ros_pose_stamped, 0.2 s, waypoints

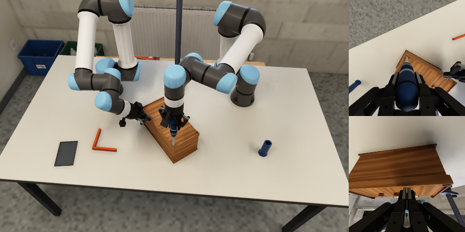R 409 -123 186, -33 56 -76, -86 -51 0, 2. L 541 23 320, 2 0 -100, -38 -93 0, 34. Camera 1195 73 1197, -62 -5 -78, -8 100 0
right_pose: {position: {x: 0.4086, y: -0.1233, z: 0.1863}, orientation: {x: -0.814, y: 0.466, z: 0.301, w: 0.173}}
right_gripper: {position: 0.0017}
left_pose: {position: {x: 0.5413, y: 0.0228, z: 0.3198}, orientation: {x: 0.982, y: -0.191, z: 0.010, w: 0.000}}
left_gripper: {position: 0.0336}

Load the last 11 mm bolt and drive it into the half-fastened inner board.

right_pose: {position: {x: 0.3961, y: -0.0931, z: 0.1893}, orientation: {x: -0.786, y: 0.476, z: 0.335, w: 0.209}}
right_gripper: {position: 0.0000}
left_pose: {position: {x: 0.5410, y: 0.0228, z: 0.3163}, orientation: {x: 0.981, y: -0.191, z: 0.009, w: 0.001}}
left_gripper: {position: 0.0240}
